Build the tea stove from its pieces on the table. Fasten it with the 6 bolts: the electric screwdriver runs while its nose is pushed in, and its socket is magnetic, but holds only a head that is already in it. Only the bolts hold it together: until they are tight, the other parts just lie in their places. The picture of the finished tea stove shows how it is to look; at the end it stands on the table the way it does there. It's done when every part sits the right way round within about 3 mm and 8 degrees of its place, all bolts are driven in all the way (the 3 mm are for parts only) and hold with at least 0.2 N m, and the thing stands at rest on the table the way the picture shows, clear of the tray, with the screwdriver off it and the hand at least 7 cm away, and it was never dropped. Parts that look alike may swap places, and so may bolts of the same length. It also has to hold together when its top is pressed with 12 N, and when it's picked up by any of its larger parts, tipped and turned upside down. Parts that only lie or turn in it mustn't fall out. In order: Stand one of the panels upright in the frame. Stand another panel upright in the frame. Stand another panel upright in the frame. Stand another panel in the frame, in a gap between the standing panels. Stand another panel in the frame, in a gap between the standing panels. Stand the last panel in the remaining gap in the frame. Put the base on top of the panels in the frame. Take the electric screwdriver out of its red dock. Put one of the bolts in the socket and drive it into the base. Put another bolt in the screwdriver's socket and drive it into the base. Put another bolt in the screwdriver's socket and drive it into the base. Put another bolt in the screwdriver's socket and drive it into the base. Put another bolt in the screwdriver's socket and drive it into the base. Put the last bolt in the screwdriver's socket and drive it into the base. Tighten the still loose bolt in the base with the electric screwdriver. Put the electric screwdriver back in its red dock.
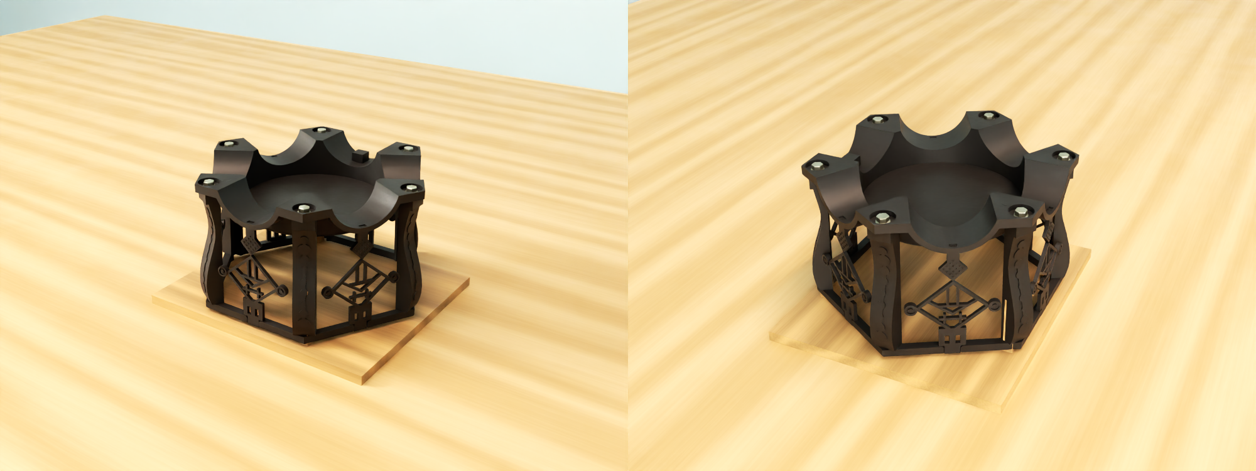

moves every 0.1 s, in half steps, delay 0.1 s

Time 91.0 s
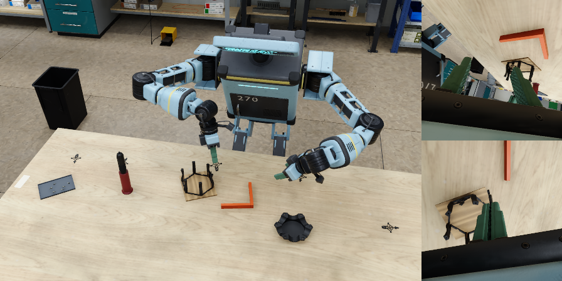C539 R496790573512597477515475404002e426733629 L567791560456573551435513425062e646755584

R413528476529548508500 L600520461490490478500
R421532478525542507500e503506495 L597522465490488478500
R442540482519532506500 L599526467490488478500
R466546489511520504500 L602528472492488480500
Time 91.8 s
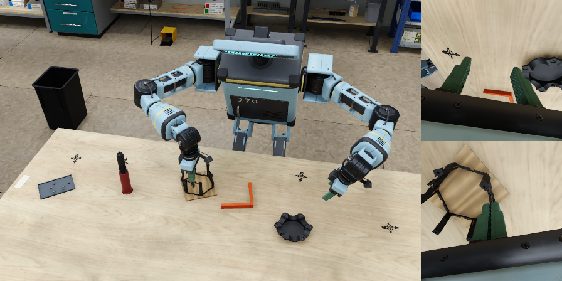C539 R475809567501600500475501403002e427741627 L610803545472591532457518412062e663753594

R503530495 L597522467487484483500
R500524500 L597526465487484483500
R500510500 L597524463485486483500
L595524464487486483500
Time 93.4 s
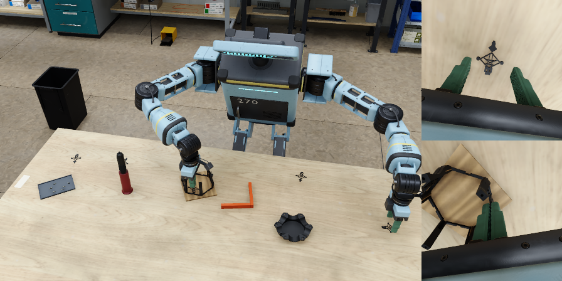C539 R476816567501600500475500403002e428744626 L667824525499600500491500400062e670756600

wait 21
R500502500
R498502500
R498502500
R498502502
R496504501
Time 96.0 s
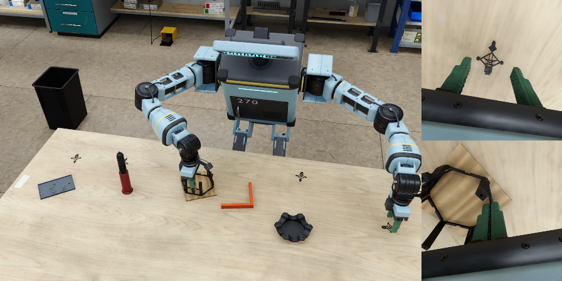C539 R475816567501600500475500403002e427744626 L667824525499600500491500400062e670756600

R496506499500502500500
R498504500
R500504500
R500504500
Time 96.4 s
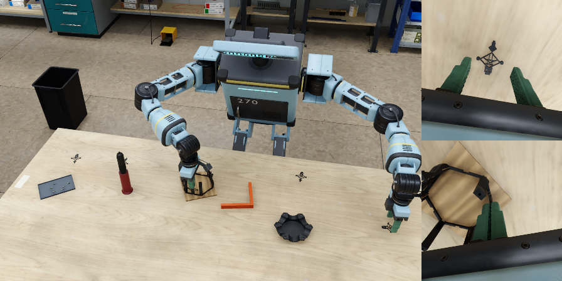C539 R475817567501600500474500403002e427745626 L667824525499600500491500400062e670756600

hold
R500504502
hold
hold
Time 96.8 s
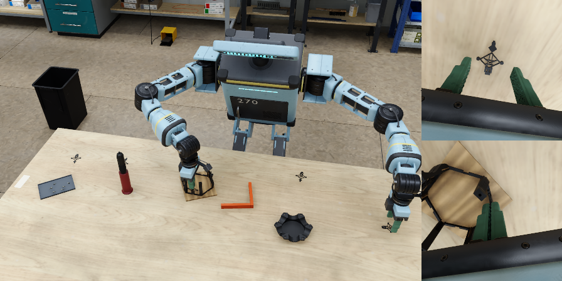C539 R475818567501600500474500403002e427745626 L667824525499600500491500400062e670756600

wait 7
R500502500
R500502500500502500500
R500502500
R500502500
R500502502
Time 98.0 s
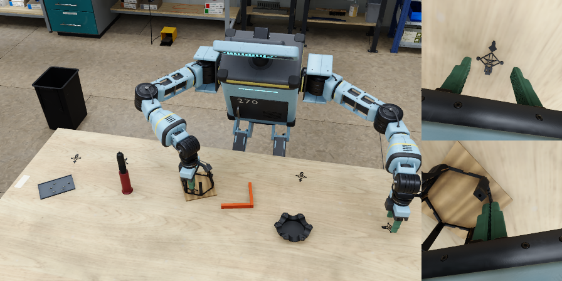C539 R475818567501600500474500404002e427745626 L667824525499600500491500400062e670756600

R500502502
hold
R500502502502500500514
R500502500502500500513
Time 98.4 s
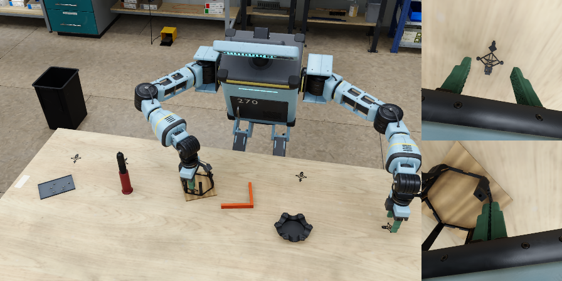C539 R475818567501600499474500404002e427746626 L667824525499600500491500400062e670756600

R500500500
hold
hold
hold
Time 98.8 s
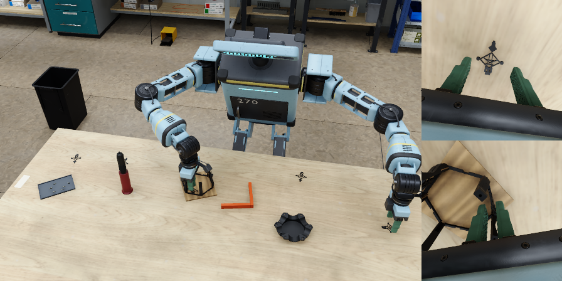C539 R475819568501600500474500404015e427746626 L667824525499600500491500400062e670756600

hold
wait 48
R500496500 L500504500
R500488498 L502508502500498500500
R500474498 L499514504500496500500
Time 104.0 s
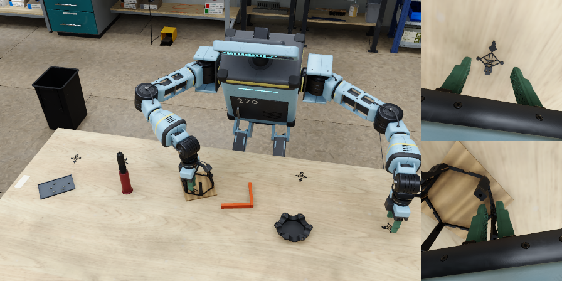C539 R475818568501600500474500404015e427745626 L667824525499600500491500400062e670756600

R500462498 L499522504498496500500
R502454500 L499524504500496500500
R504450501 L500520502
R502460500e502476502 L498514502
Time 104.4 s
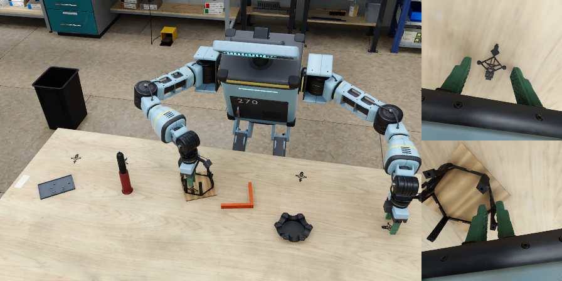C539 R475810567501600500474500404015e427742627 L667828525499600500494500400062e670758601

R500474500 L500508502
R500488500 L500504500
R500500502
hold
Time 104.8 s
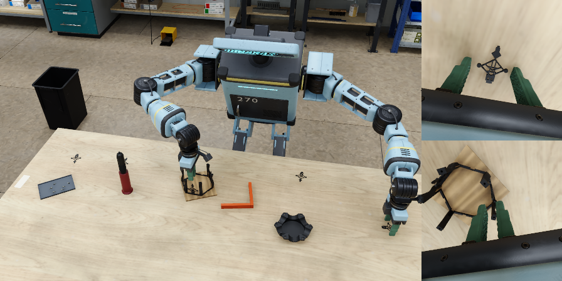C539 R475804567501600500474500404015e427739627 L667830526499600500495500400062e669757600

L500500500500500500482
hold
hold
hold
hold
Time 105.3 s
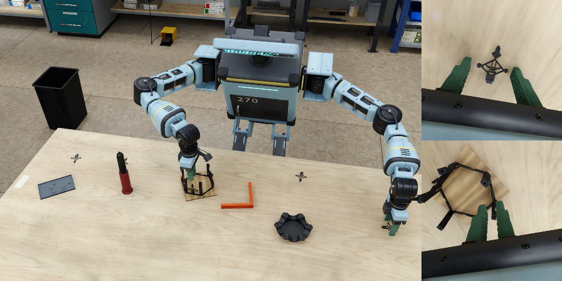C539 R475804567501600500474500404015e427739627 L667830526499600500495500400062e669757600

hold
hold
hold
L500500500500500500495
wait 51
R500498500498500500505
R505496503496494499500 L500494500
R513490507493488494500 L500486500500498500500
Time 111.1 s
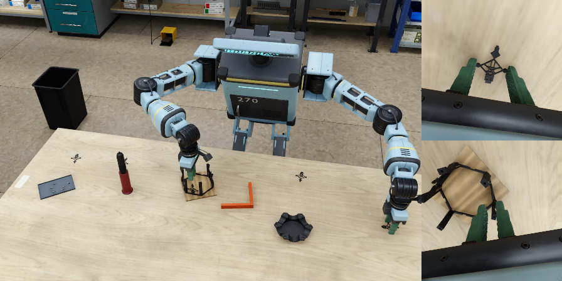C539 R475804567501600500474500404019e427739627 L667830526499600500495500400047e669757600

R528482512488474489500 L489474506502492500500
R540474516482462486500 L473466513504484503500
R551468521477454481500 L449464522507472506500
R558464524476448479500 L425468529511460506500
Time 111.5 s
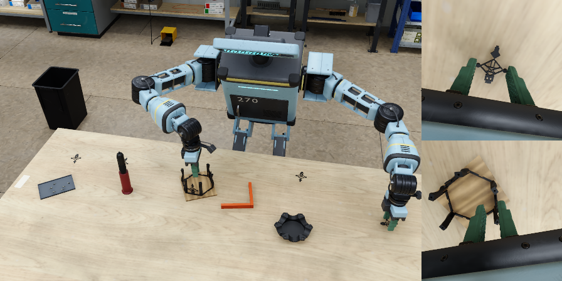C539 R481800570509599491492492401020e424739631 L664825527498600501501501400047e671755602

R560460525473446480500e480500527 L409472534513454509500
R560460525471448480500 L401472537513450509500e505498503
R562460527469450483500e483502523 L399472536514448509500
R561462529466452487500 L401474537514448509500e499502496
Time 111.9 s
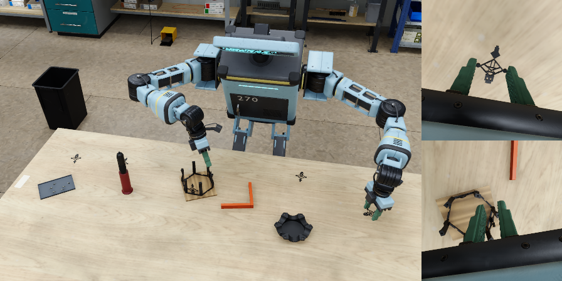C539 R494791575529593478528470409020e419740637 L645818534491599508534510406047e672753603

R562454525460454486500e488498520 L402466529512448511500
R561466531462456488500 L403478535516450509500e495506493
R556458524460458488500e491500513 L398468530517450508500
R549472522466462489500 L401478535522450504500e485506483
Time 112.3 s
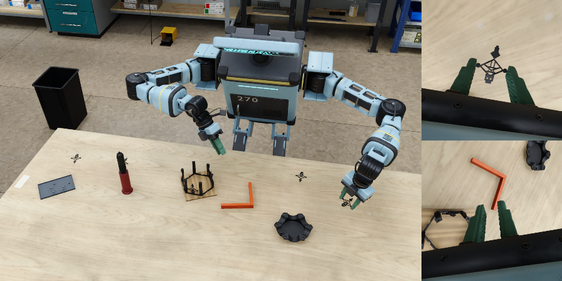C539 R508782581547581466552443436020e417741640 L624812542481597513565523428047e672752602

R536470514473472492500 L401468533522450504500
R522486511485482495500 L401476537524452503500
R511496504 L400482539524452503500
R502498500498498500500 L401476535524452503500
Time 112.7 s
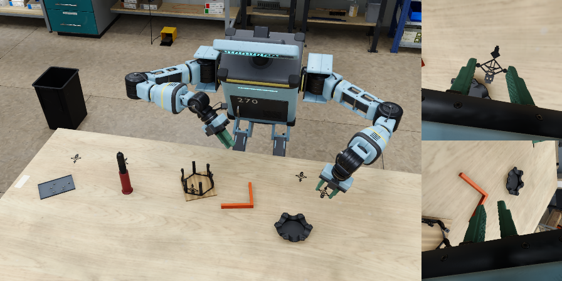C539 R516777584559571463560430462020e416741642 L602807550473594521586534461047e667753598

R500500500 L401472537524452503500e472492476
L401472537524452503500
L402472539526452501500
L402474539529454500500
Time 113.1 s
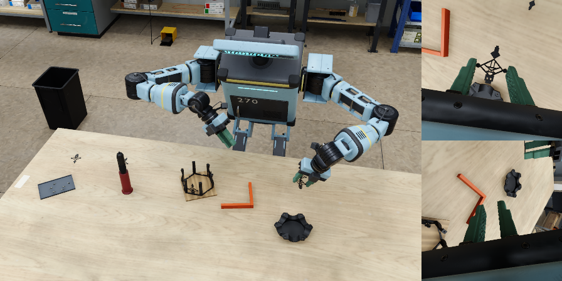C539 R516776584560571463561429463020e416741642 L580801559463589526592538501047e661752593

L403472537529456498500
L403470535531456498500
L401472533533458499500e449488471
Re500508500 L401472533535458497500
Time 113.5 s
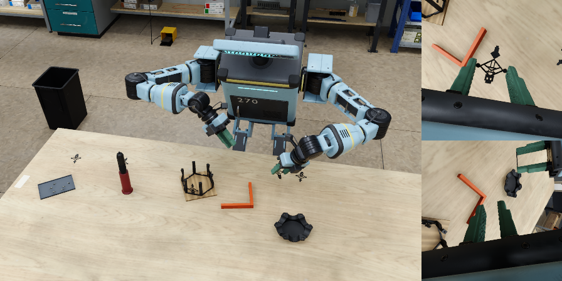C539 R516777584560571463560429463020e416741642 L559795567455584531586532540047e652751586

L404472531533458497500
L406474532533458497500
L412474531533462497500
L420476531529464498500
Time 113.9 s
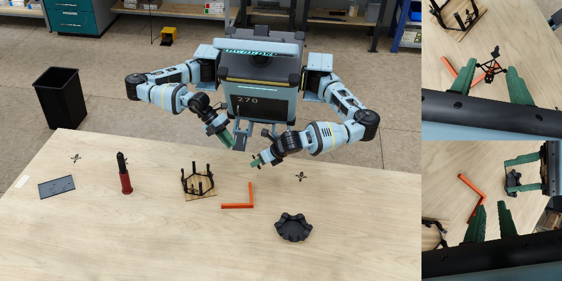C539 R516777584560571463560429463020e416742642 L538789574447576536569514571047e640748581

L440482522521474498500
L462488515513484498500
L482494507506492499500
L495498503
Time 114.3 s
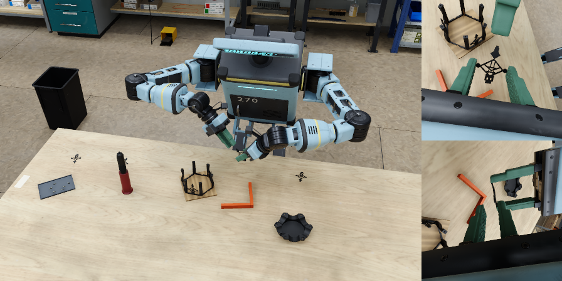C539 R516777584560571463560429463020e416742642 L524785580441572538554500584047e631747578

hold
hold
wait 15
R502500500
R504502499
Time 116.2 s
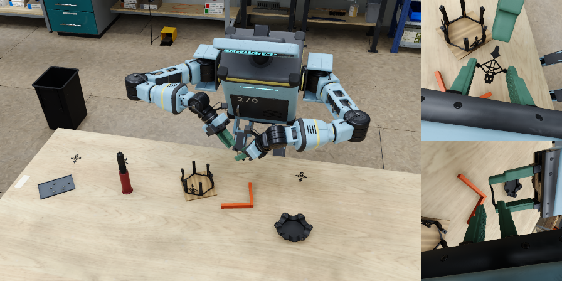C539 R516777584560571463560429463020e416742642 L524784580441571538553499585047e631747578

R511508496
R516514493502500498500
R518518489
R519520488
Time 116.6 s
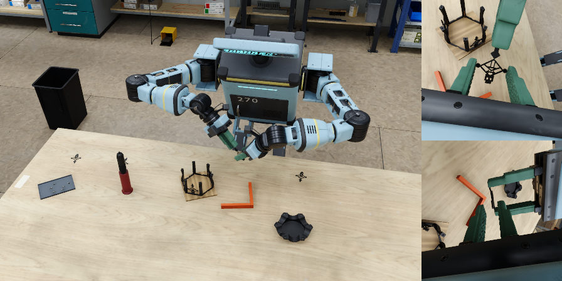C539 R518778584560571463560429463020e417743640 L524784580441571537553499585047e631747578

R518518491500502500500
R511512494
R505506497
hold
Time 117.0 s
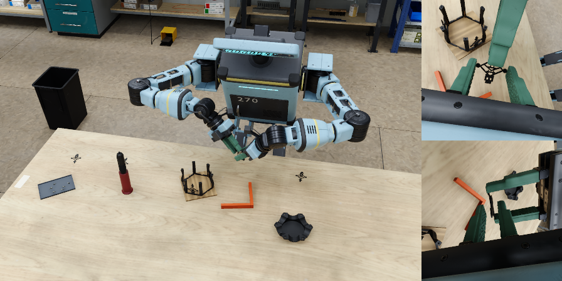C539 R522782581560571463560429462020e420744636 L524784580441571538553499585047e631747578

hold
R500500500500500498480
hold
hold
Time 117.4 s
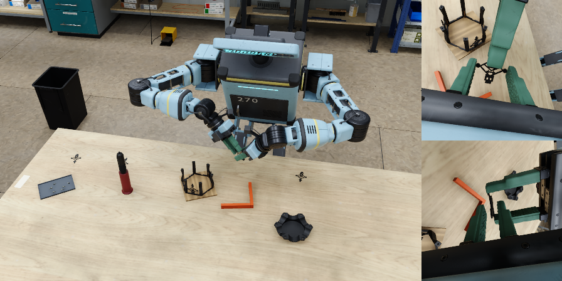C539 R522782581560571463559429462012e420745636 L524784580441571538553499585047e631747578

hold
hold
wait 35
L500500500500498500515
L500500500500498500513
